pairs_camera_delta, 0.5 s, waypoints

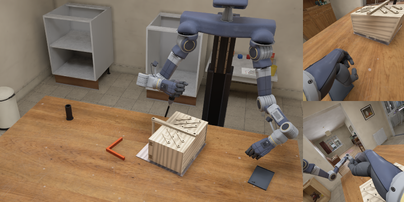R 187 -72 1705, 93 8 37, 32 33 -89, 0, tips 35 64 103, 20 39 67, 6 37 67, -9 33 63, -22 31 60. L 527 278 1717, -22 56 80, 88 -24 42, 4, tips 17 -33 107, 18 -61 108, 7 -43 74, -10 -40 66, -22 -39 59. Base. Camera 1230, 2 -85 -53

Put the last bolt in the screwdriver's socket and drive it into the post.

R: position x=+98 y=+32 z=+58 rotation rx=-13.5 ry=-30.8 rz=+1.3 thumb thumb_x=-1 thumb_y=+0 thumb_z=+0 index index_x=+1 index_y=+6 index_z=-8 middle middle_x=+0 middle_y=+7 middle_z=-7 ring ring_x=-1 ring_y=+10 ring_z=-10 little little_x=-1 little_y=+10 little_z=-14 | L: position x=+0 y=+0 z=+0 rotation rx=+0.0 ry=+0.0 rz=+0.1 grip=+1 thumb thumb_x=+0 thumb_y=+0 thumb_z=+0 index index_x=+0 index_y=+0 index_z=+0 middle middle_x=+0 middle_y=+0 middle_z=+0 ring ring_x=+0 ring_y=+0 ring_z=+0 little little_x=+0 little_y=+0 little_z=-1 | base forward=+0 left=+0 turn_left=+0.0
